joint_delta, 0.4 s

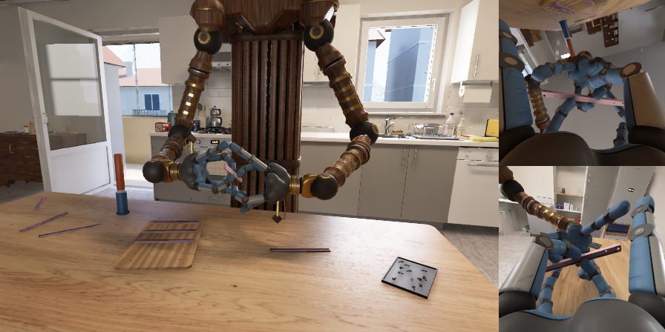R joints 87 19 -104 89 113 -73 31, 529 7 211, 2 100 5, 79 1 -62, 9, tips 0 -15 162, 124 0 174, -4 13 162, -115 0 177. L joints 83 30 -114 88 124 -63 -165, 510 2 175, 2 -100 -1, 86 2 -51, 45, tips 0 31 163, 141 0 162, -2 -33 161, -145 0 159. Torso joints 491. Base. Camera 1362 241 408, -96 -21 -20, -22 98 1

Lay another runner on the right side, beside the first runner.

R497500505498500499498491t500507495i505500497m508491494 L503508497499510496494507t500500500i505500496m503494504r498500498 B500500500
